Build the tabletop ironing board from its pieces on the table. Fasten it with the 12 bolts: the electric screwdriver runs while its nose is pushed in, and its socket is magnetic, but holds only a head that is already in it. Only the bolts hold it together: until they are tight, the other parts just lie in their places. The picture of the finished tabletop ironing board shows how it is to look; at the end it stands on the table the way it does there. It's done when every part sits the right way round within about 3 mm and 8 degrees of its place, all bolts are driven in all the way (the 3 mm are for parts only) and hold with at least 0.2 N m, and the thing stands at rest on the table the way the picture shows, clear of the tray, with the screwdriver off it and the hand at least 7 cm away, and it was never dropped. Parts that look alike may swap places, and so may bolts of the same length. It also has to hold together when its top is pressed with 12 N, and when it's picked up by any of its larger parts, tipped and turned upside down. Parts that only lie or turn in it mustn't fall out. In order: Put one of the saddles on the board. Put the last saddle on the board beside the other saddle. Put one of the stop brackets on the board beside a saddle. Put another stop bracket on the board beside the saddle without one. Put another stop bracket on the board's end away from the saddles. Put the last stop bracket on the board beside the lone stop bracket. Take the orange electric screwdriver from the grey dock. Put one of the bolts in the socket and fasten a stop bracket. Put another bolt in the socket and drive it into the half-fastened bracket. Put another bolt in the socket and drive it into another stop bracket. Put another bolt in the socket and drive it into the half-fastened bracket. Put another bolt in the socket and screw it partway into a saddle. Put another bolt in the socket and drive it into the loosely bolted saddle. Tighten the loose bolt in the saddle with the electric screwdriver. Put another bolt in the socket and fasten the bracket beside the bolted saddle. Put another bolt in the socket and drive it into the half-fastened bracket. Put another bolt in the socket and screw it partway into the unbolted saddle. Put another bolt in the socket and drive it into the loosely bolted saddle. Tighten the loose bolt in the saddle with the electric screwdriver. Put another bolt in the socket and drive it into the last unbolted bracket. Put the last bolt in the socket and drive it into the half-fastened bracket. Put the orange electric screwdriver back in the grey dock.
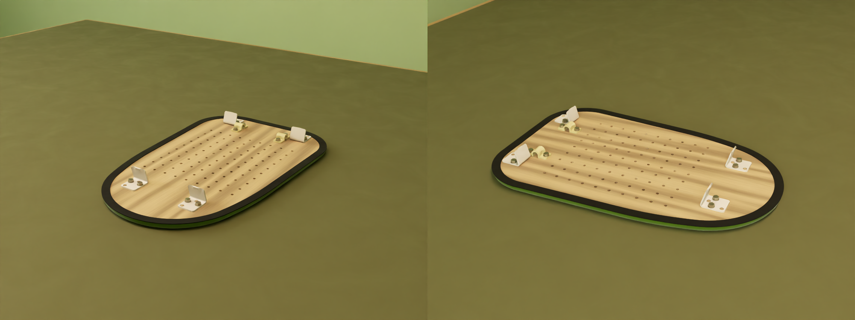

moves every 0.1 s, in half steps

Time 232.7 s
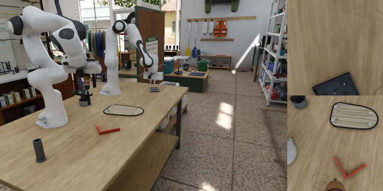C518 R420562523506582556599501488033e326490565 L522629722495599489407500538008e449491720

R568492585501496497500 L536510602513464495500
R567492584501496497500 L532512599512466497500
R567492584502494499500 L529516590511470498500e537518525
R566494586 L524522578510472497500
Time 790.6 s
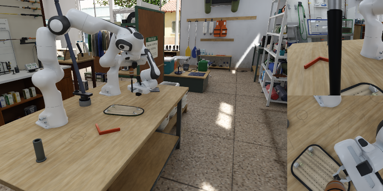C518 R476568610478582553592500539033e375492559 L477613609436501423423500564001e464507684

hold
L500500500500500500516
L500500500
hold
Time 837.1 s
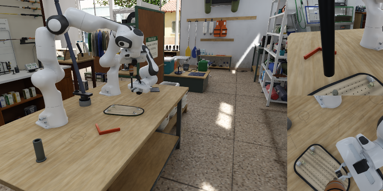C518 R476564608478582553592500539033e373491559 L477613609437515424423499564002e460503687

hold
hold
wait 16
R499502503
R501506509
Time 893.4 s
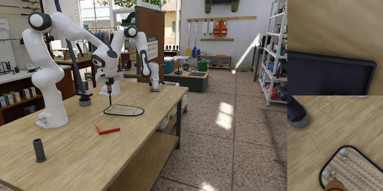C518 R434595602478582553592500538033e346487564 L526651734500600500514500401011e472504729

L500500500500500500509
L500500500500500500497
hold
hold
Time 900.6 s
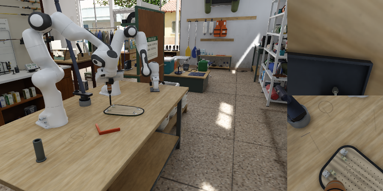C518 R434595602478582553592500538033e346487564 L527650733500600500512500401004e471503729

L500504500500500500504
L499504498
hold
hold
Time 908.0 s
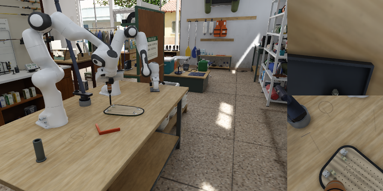C518 R434594602478582553592500538033e345487564 L527650733499600500512500401002e471503729

R524446502500486500500 L497452490499486503500
R549440504500474500500 L493454481498468508500
R568440507501464502500 L491474468495454512500
R579444510500460500500 L490496462495444515500
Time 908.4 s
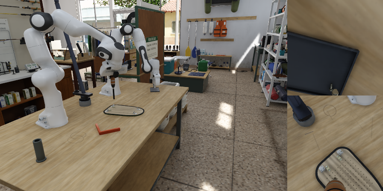C518 R441584603471582549586500550033e352487562 L526641730497600498528499404002e463498726

R584448509500458500500 L487510457497440518500
R584450509503458501500 L485510453497442518500
R585454511503458501500 L482510453497442518500
R583458512500458500500 L484508452498442520500
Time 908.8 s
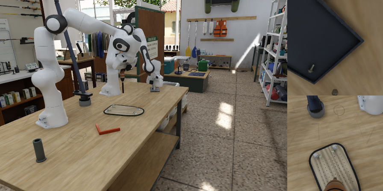C518 R461571605456582536563500577033e373491560 L522643720485598491571504429002e465498723

R575462510500464500500 L484504449499444522500
R562470508501470502500 L482504448499444522500
R547478505501478502500 L479504448500444523500
R531484505500484500500 L479502443501444525500
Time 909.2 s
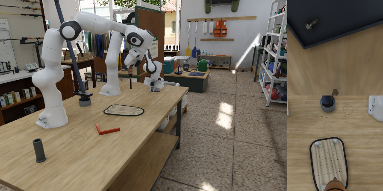C518 R474565606449582525545501589033e391499559 L519644710477596483591515461002e466499720

R517490502502492499500 L479498440502446527500
L478498439503446529500
L478496439504448530500
L477494437504448530500
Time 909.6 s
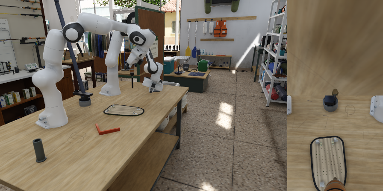C518 R477564606447582523540500592033e393501559 L514644695466589472593537506002e468500717

R501498502 L476494435505448532500
L474492434506450534500
L473490433507452535500
L474486432508454537500
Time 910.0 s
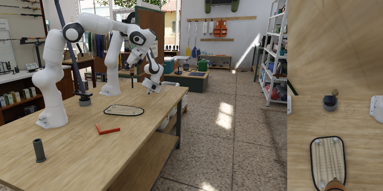C518 R477564606447582523540500592033e393501559 L509642681457582461571557541002e468501713

L474484432509454539500
L474482432509454539500
L473482430508456542500
L473478430509460543500
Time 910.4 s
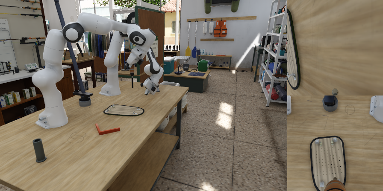C518 R477564606447582523540500592033e393501559 L503639666450571450533569564002e469501710

L473476430510462545500
L472474428511462547500
L472472428512464549500
L473468430512466549500
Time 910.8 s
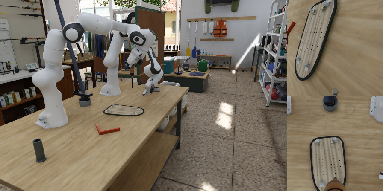C518 R477564606447582523540500592033e393501559 L497634651443557440488566574002e470502707

L473464430511468551500
L473462430512470553500
L474462432514474552500
L474460434514476552500
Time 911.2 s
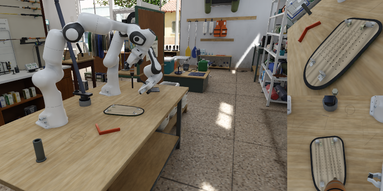C518 R477564606447582523540500592033e393501559 L491626636439540432449546573002e470503705

L475458436515478554500
L476456438518478554500
L473458437514484552500
L470462436506488547500
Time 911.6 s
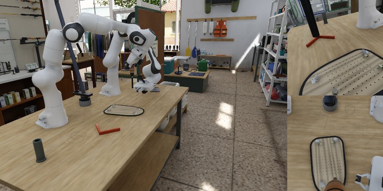C518 R477564606447582523540500592033e393501559 L486617622437524426426511567002e469503702

L466476441500492532500
L466488448497496515500
L468496461
L475498473
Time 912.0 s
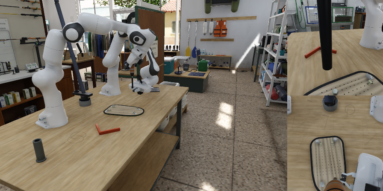C518 R477564606447582523540500592033e393501559 L479613611437514424423499564002e470504699

L487500485
hold
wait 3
R500498500
hold
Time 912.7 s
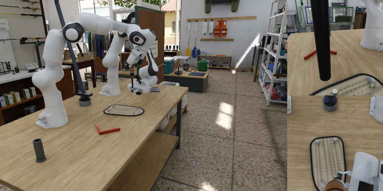C518 R477564606447582523540500592033e393501559 L477613609437514424423500564002e469504698

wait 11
R500500500
R499504505
R495510512
R494512513
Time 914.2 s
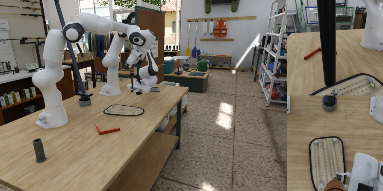C518 R476565608447582523540500592033e393501560 L477613609437514424423500564002e469504698

R496512509
R500508504 L500498500
R501508502
R500506500
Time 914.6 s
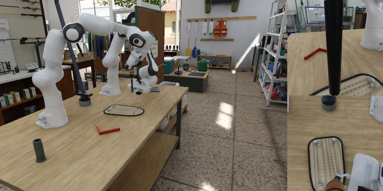C518 R476567609447582523540500592033e393501560 L477613609437514424423500564002e469504698

R500506500
R500506500
R500508500
R499508498
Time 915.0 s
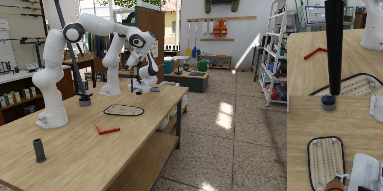C518 R476568609447582523540500592033e393501560 L477613609437515424423499564002e469504698

hold
R499508498
R499512498
R499514498
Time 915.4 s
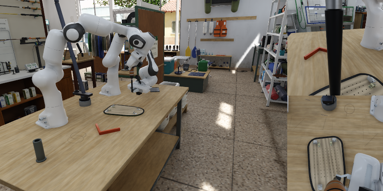C518 R476569609447582523540500592033e394501560 L477613609437515424423499564002e469504698

R499510498499500498500 L500498500498500501500
R499508498 L499498498492500507500
R500506500 L497496499485500511500
L497496499484500512500
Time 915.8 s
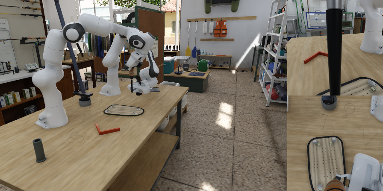C518 R475569609447582523540500592033e393501560 L477613609436507423423500564002e472507698

L499496498488498511500
R500500500 L499496498492498507500
R500496500
hold
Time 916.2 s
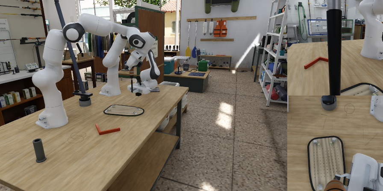C518 R476569609447582523540500592033e393501560 L476613608437501423423500563002e475509698

R500502500
hold
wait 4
L500500500500500500516
hold
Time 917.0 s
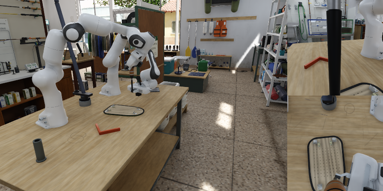C518 R476569609448582523540500592033e393501560 L476613609437501423423500563013e475509698

hold
hold
hold
R500488500
R500480500
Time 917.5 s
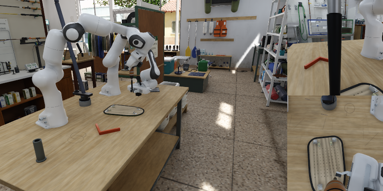C518 R475569609447582523540500592033e393501560 L476613608437501423423500563018e475509698

R502476499
R502480499
R500486500
hold
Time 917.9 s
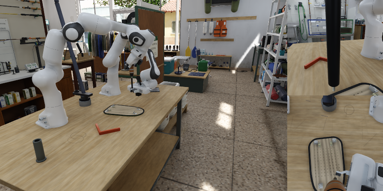C518 R476565609448582523540500592033e393501560 L476613608437501423423500563018e475509698

hold
hold
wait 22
R494498501
R479498503
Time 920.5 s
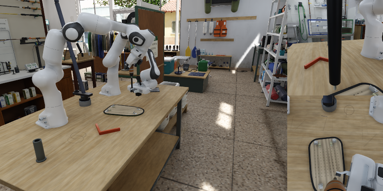C518 R475565609448582523540500592033e392500560 L476613608437501423423500563018e475509698

R456502504499500498500 L502506503
R428516500498500497500 L510522513502502499500
R408528493 L508540514511502491497
R398530483498500497500 L489554497528500477509
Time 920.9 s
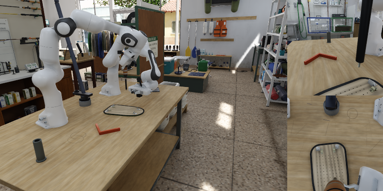C518 R461568609449583523540500592033e379493561 L478618611436504423423500564018e477511698

R395526475 L465560476542500464500
R397524470 L456560468548502459497
R401530465499500498500 L458560467549502458500
R409536467 L457562469549500458500
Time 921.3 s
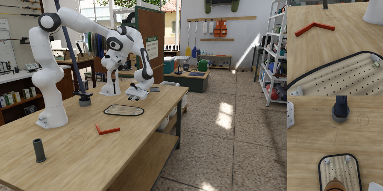C518 R439575603450584523540499591033e357488563 L471631605441544432424499565012e467506690

R421546472 L462562474542500462497
R441562481 L473556481531500473500
R462574487 L485548490519500485497
R484576496 L494536497
